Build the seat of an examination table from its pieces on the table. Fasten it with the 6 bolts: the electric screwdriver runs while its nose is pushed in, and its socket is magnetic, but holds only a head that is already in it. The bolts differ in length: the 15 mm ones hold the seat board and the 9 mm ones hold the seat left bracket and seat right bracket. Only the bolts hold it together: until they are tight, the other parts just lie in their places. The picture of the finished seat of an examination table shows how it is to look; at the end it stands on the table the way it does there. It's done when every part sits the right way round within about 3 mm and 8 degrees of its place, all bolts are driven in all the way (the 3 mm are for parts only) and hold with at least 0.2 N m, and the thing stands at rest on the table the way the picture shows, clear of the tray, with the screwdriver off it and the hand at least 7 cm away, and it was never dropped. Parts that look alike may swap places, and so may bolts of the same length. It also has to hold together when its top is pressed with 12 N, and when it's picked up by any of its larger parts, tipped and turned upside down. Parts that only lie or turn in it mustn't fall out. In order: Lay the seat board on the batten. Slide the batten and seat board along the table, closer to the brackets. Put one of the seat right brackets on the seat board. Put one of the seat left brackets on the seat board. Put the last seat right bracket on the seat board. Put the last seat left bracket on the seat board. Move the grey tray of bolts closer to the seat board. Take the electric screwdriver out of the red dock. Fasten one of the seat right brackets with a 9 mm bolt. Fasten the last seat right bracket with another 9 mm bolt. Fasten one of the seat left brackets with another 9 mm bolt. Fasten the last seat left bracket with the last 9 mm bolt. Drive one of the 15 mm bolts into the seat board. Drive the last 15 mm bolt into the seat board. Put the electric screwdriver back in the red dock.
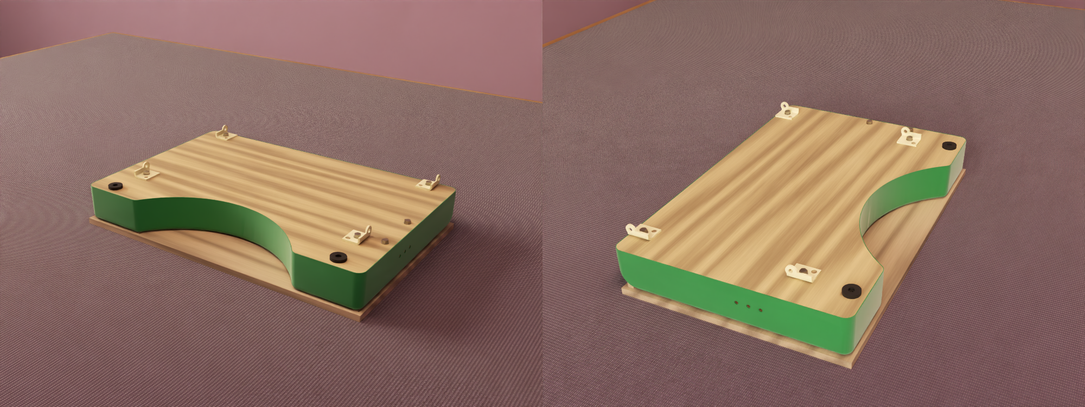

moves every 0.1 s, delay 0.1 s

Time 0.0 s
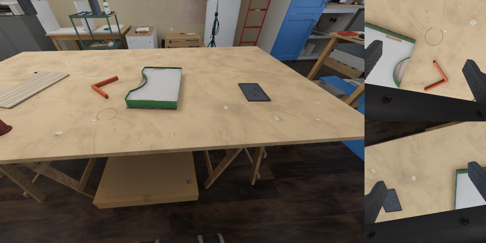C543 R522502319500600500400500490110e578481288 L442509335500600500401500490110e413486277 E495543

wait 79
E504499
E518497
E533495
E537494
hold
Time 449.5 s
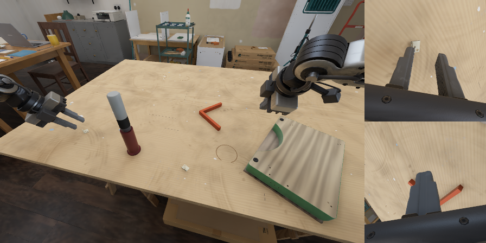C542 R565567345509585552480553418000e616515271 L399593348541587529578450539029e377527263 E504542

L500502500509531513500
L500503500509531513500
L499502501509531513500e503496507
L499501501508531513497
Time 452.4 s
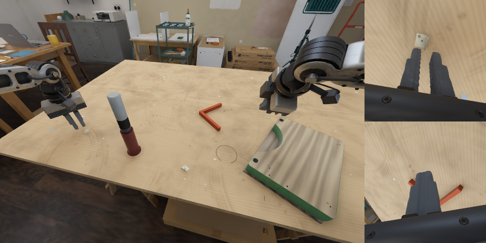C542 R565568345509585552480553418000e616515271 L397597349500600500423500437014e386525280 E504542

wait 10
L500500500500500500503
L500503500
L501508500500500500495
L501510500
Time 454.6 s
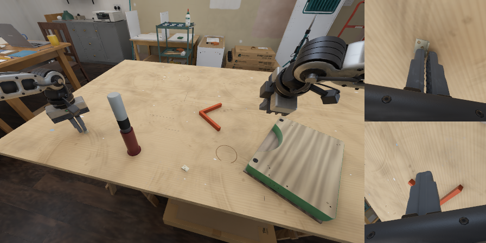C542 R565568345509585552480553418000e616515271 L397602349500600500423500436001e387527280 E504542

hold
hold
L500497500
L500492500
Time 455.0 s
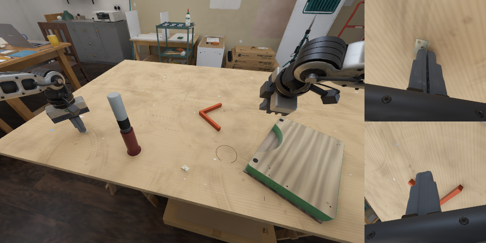C542 R565568345509585552480553418000e616515271 L397602349500600500423500436001e387527280 E504542

L500483500
L500475500
L500469500
L501466500
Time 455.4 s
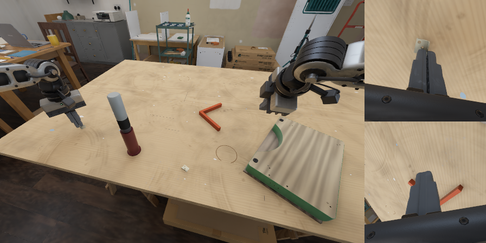C542 R565568345509585552480553418000e616515271 L397592349500600500423500436001e386524279 E504542

L501470500
L500478500
L499487500
hold
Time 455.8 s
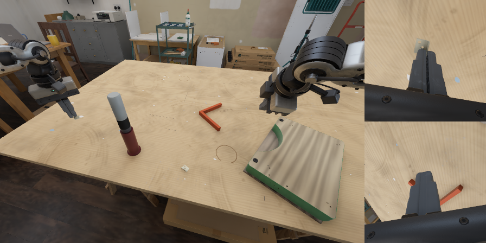C542 R565568345509585552480553418000e616515271 L397582349500600500423500436001e386521278 E504542

hold
hold
hold
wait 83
R500497500 L500497500e501493501
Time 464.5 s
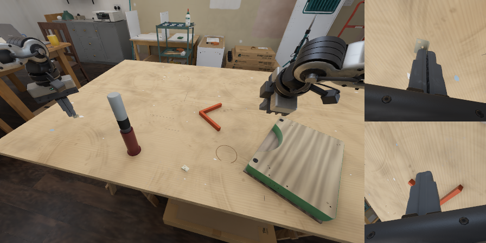C542 R565568345509585552480553418000e616515271 L397582349500600500423500436001e386521278 E504542

R500490500e500490500 L500490500e501486501
R500482500e500482500 L501482500e501481501
R500476500e500475500 L500477500e500476500
R500473500e500471500 L500473500e500472500
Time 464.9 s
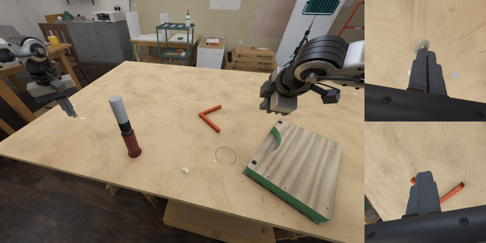C542 R565568345509585552480553418000e616515271 L398581349500600500423500436001e386520278 E504542

R500472500e501471501 L500471500e500471500
R500474500e501473501 L500473500e499473501
R500478500e501477501 L500477500e499477501
R500485500e502484502 L500485500
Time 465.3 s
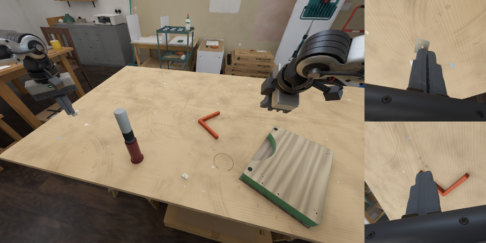C542 R564566345509585552480553418000e615512271 L398579349500600500423500436001e386517278 E504542

R500493500 L500494500
hold
hold
R500499500
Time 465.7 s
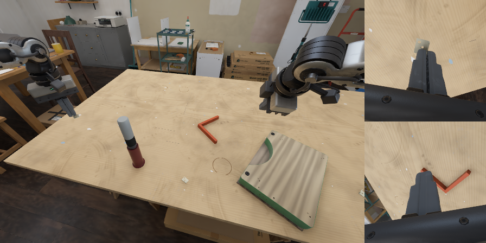C542 R564568345509585552480553418000e616515271 L398582349500600500423500436001e386519278 E504542

hold
L500499500
hold
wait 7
R499501499500500500514
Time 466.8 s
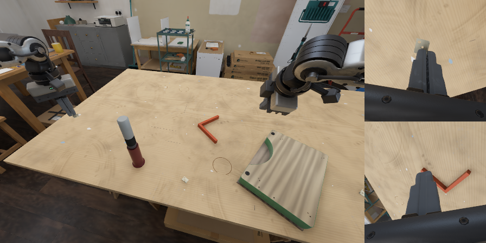C542 R564568345509585552480553418000e616515271 L398581349500600500423500436001e386519278 E504542

R494504496498499500506
R486508492496497499495
R477512487493494498500
R469516481491493498507
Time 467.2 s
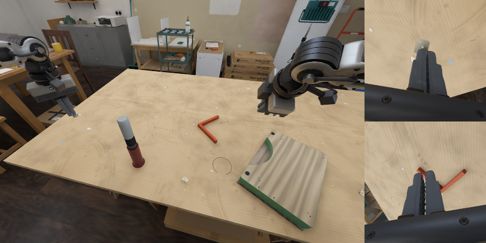C542 R562569343509586550482551416008e615515273 L398581349500600500423500436001e386519278 E504542

R464518478490492498500
R462520477489491498507e479497523
R461522478488490498500 Le499503500
R460523478488490499506
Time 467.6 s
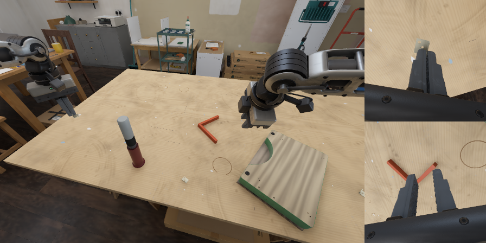C542 R547577334507592538494538408022e607515281 L398581349500600500423500436001e386519278 E504542

R460523478488490499500
R460521477489490500507
R459522476489490500500
R459522476489490500507e468509520
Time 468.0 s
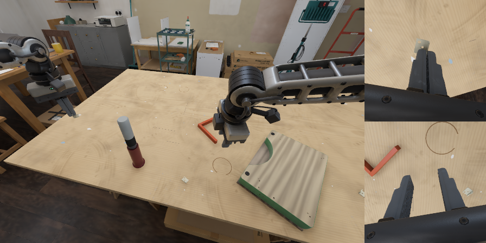C542 R530587324504597522509522403035e595517291 L398581349500600500423500436001e386520278 E504542

R460522477489490501500
R462522478489491502503
R468523482491492502500
R475524487494494501500
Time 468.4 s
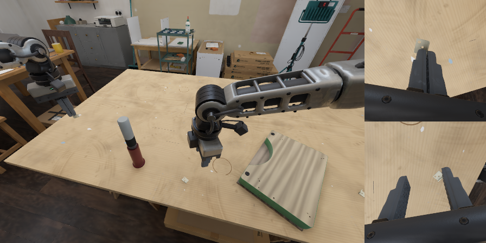C542 R513597313501600506523505403045e581523299 L398582349500600500423500436001e386520278 E504542

R486522493497496501500
R495517497
R500510499
hold
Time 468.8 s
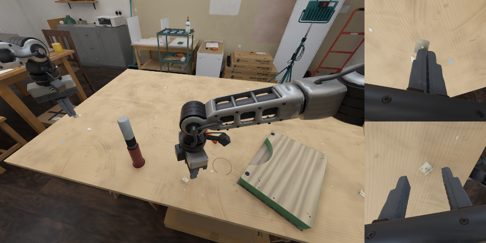C542 R506606310500600500530500405045e574530301 L398582349500600500423500436001e386520278 E504542

hold
hold
hold
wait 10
R499500500500496500503
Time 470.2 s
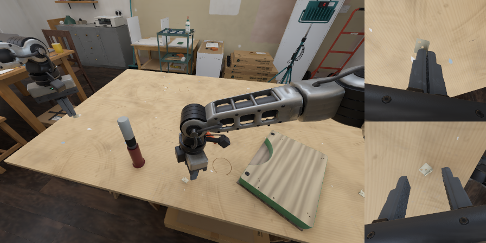C542 R506607309500600500530500404045e574530301 L398582349500600500423500436001e386520278 E504542

R499501500500489500500
R498502499500480500494
R498503499500471500500
R498503498500465500490
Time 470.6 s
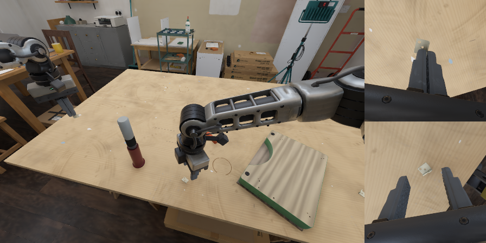C542 R506607309500600500545500411045e574531302 L398582349500600500423500436001e386520278 E504542

R498503498500463499500
R498503498500463499496e495497501
R498503498500464500500
R498503497500464500496
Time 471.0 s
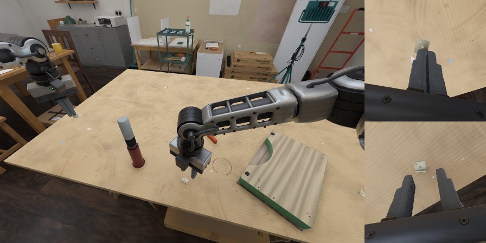C542 R505608309501600500584499446031e572530302 L398581349500600500423500436001e386520278 E504542

R497503497500463500500
R497504497500463500496
R498504498500463500500
R499505498500463500496
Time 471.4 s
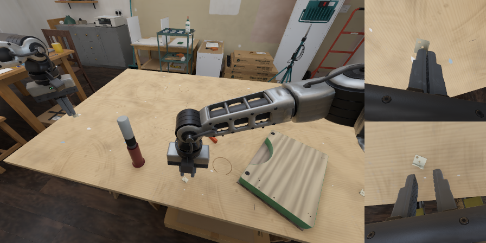C542 R504610307501600500600499505023e571531302 L398581349500600500423500436001e386520278 E504542

R498505498500463500500e497499501
R498506498500464500496
R498507498500465500500
R498510498500470500500
